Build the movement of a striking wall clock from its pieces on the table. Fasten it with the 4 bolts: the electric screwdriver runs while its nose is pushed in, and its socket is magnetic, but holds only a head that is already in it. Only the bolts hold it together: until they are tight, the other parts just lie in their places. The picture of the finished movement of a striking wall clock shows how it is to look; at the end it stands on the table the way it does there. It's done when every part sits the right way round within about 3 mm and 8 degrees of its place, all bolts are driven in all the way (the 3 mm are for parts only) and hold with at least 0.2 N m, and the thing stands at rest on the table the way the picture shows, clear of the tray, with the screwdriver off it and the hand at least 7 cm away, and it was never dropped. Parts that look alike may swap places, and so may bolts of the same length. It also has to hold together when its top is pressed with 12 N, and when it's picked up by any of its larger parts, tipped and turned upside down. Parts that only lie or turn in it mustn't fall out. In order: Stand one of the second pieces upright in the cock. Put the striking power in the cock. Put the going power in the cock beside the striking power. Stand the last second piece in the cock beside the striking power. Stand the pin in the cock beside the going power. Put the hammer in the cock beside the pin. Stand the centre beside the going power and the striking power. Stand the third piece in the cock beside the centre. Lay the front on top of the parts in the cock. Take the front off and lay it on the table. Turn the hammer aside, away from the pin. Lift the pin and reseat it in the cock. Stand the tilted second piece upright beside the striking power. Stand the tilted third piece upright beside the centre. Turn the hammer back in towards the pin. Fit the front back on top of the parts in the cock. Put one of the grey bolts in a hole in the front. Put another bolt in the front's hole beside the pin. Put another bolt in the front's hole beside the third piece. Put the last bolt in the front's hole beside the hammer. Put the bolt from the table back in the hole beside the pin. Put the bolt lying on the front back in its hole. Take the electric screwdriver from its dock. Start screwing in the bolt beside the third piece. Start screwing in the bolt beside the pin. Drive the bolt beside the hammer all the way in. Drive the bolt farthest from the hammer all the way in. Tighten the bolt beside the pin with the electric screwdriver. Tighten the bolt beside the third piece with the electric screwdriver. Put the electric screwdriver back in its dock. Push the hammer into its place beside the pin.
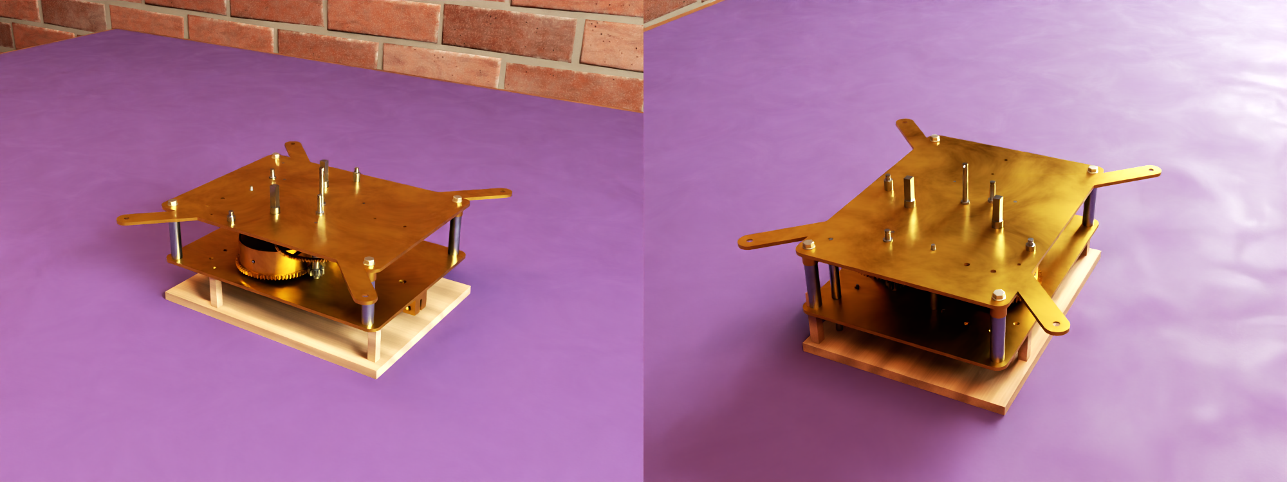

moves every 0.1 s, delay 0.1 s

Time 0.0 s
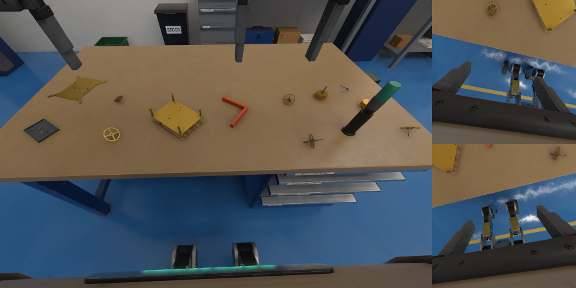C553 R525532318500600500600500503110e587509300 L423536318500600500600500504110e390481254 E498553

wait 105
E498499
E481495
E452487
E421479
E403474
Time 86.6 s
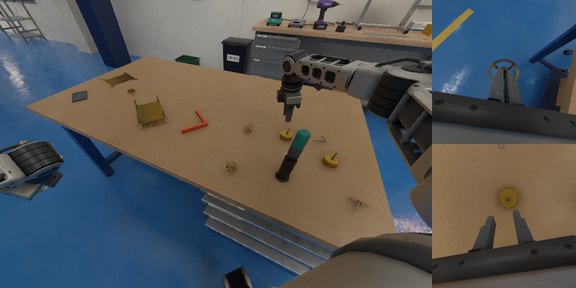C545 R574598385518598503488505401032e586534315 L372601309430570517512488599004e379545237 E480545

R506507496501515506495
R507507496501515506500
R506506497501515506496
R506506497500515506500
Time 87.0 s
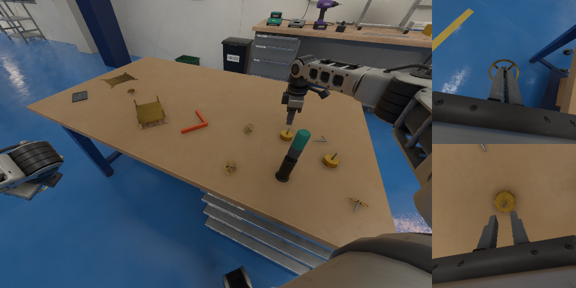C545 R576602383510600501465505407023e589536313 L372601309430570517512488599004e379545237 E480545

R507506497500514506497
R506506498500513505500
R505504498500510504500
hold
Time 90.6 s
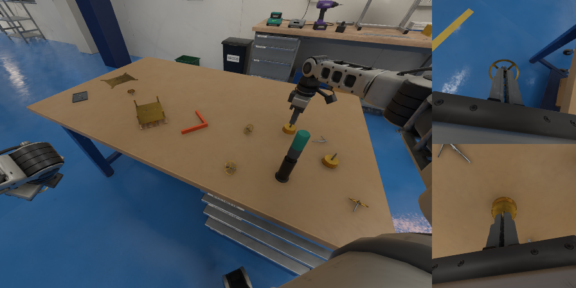C545 R579601382500600500442500419004e592537311 L372601309430570517511488599004e379545237 E480545

R500490500
R500498500
hold
hold
hold
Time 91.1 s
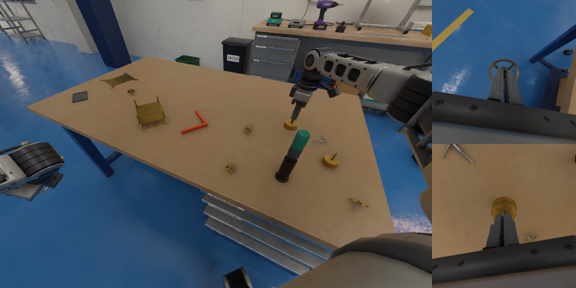C545 R578596382500600500442500419004e593535311 L372601309430570517512488599004e379545237 E480545

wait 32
R500496500
R500487501
R500479501
R500477501
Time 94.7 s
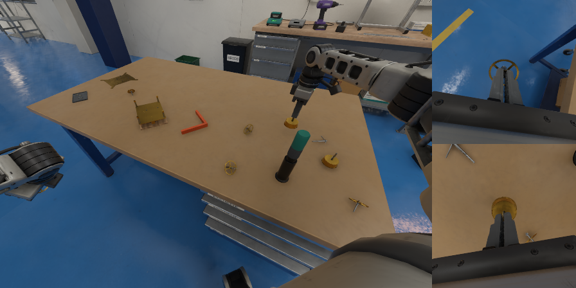C545 R579592382500600500442500419004e593534311 L372601309430570517511488599004e379545237 E480545

R501481500
R500490500
R500497500
hold
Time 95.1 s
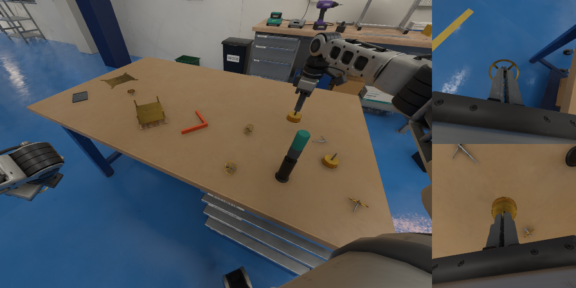C545 R579586382499600500442500419004e593532311 L372601309430570517511488599004e379545237 E480545

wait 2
B499500501
R496500502 L498500497500499500500 B497500510
R486499506500498500500 L492500488500498500500 B493500525
R472499511500495499500 L485500477500496500500 B488500541
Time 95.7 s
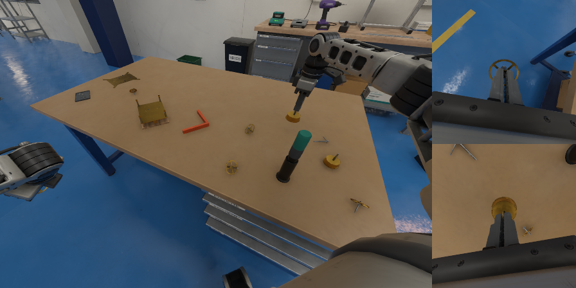C545 R577586383499600500442500418004e593532311 L371601308430570516510488599004e379545238 E480545

R463498513500493499500 L481500471500494500500 B483499554
R464498512500494500500 L482500471500494500500 B481499563
R471499510500495500500 L486500475500495500500 B480499567
R481500507 L491500484500496500500 B480499567
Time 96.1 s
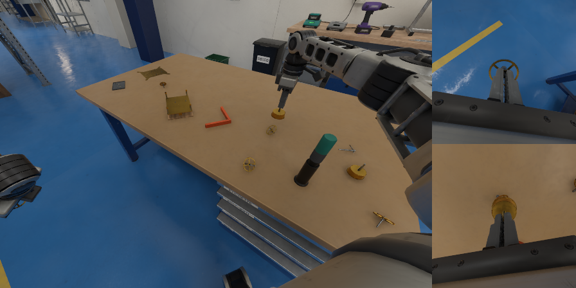C545 R563586388500600499450499414004e583532317 L364601296429570510503488599004e376544232 E480545

R492499503501499500500 B481499562
R506499499e507496498 L503500503500501500500 B484499553
R518500495500503500500 L508500513500503500500 B489499540
R528501491500505501500 L513500523500504500500 B493499524
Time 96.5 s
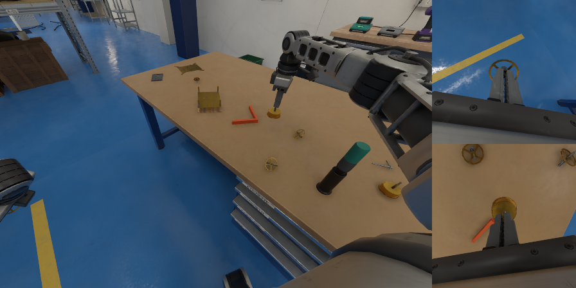C545 R562587389500600500451500413004e579532319 L363602295429570510502488599004e375544228 E480545

R535501488500506501500 L518500530500505500500 B499500509
R535500487500506500500 L518499528500506501500 B508500505
R521500491 L511499517 B520500512
R500501500499500500500 L500501503 B531501521
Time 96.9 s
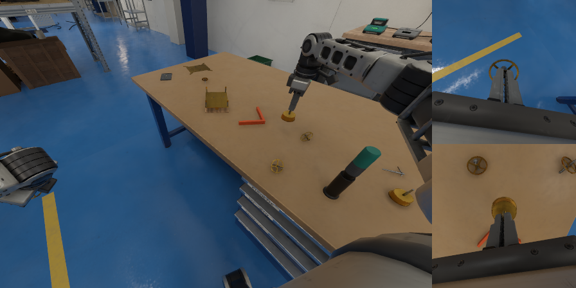C545 R575587384500600501444500417004e589532313 L369602306429569515509488599004e378546234 E480545

R486500506499498500500 L492502492500498499500 B542501529
R482499508500497499500 L490502487500497499500 B551502534
R484500508500497499500 L493501488500497500500 B557502539
R487501506500498500500 L494500489 B561502542
